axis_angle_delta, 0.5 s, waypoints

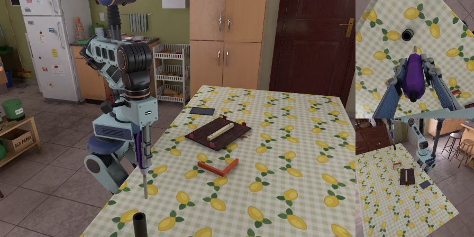R 357 -502 293, 0 -1 -100, -83 56 -1, 28. Base. Camera 677 -1083 726, -31 85 -43, 94 33 -3

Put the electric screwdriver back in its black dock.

position: -0.8 -4.8 -1.6; rotation: 0.04 -0.17 -0.99 5.5; gripper: 1.9
base: 0.0 0.0 0.0
